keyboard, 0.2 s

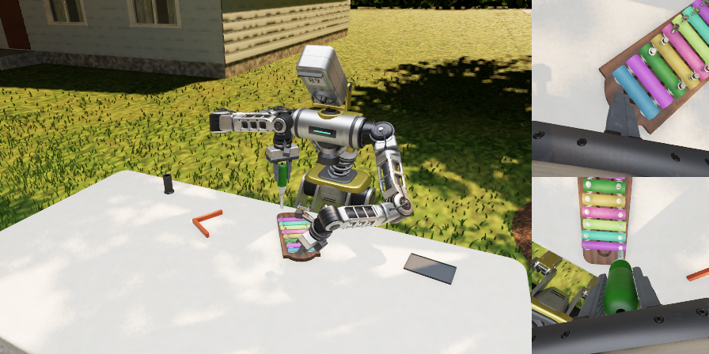R 50 626 1314, -1 100 1, -94 0 -35, 36. L 108 797 1086, -37 85 38, 72 0 69, 0. Base. Camera 835, -1 43 90, 100 2 0

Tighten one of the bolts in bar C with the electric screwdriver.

R> x10
